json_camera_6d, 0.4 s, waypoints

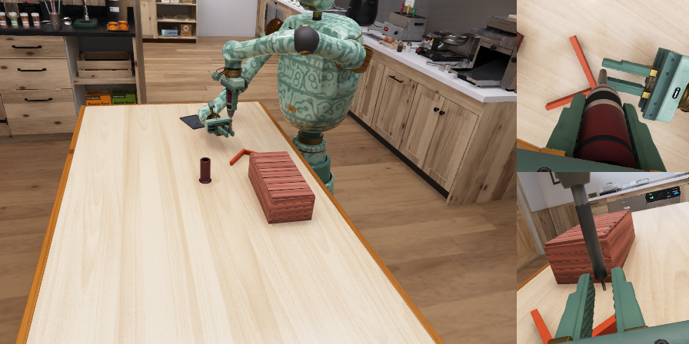R -122 -160 1651, 53 47 -71, -85 21 -49, 18. L -108 -267 1582, -7 86 50, -53 -46 71, 33. Base. Camera 1575, 7 -86 -51
{"right": {"position": [-0.122, -0.160, 1.651], "rotation": [0.077, -0.856, -0.511, -0.847, 0.214, -0.486], "gripper": 0.018}, "left": {"position": [-0.108, -0.267, 1.582], "rotation": [-0.842, 0.217, -0.494, -0.535, -0.459, 0.709], "gripper": 0.033}, "base": [0.000, 0.000, 0.000]}

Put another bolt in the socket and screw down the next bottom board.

{"right": {"position": [-0.138, -0.171, 1.674], "rotation": [0.072, -0.853, -0.517, -0.848, 0.221, -0.481], "gripper": 0.018}, "left": {"position": [-0.099, -0.283, 1.556], "rotation": [-0.834, 0.223, -0.504, -0.546, -0.457, 0.702], "gripper": 0.000}, "base": [0.000, 0.000, 0.001]}
